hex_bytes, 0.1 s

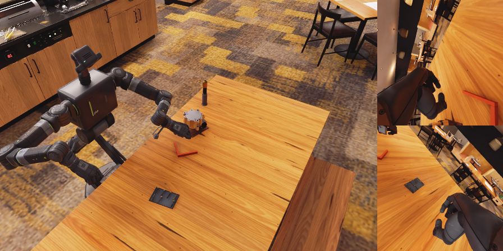R -465 1079 807, 0 100 0, 98 0 -22, 8, tips 18 31 106, 18 64 108, 7 44 74, -10 40 66, -21 39 60. L -42 1198 1206, 31 87 38, -87 9 49, 5, tips 18 -33 107, 18 -61 108, 6 -44 74, -10 -40 66, -21 -39 59. Base. Camera 1383, -1 67 74, 100 2 0

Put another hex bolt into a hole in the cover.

800800800800800800E958008008008008008008008008008008008008008008008FB8077997CE8BC7D4F23800800800800800800800800800800800800800800800800800800
